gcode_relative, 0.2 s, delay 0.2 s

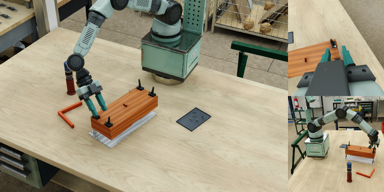R 615 -40 179, 19 60 -78, 95 -31 0, 39. Camera 1664 733 1239, -70 -38 -61, -47 88 0

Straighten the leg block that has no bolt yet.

G91 G1 X-2.4 Y-6.4 Z5.1 A-6.3 B3.6 C-4.0 S40.0
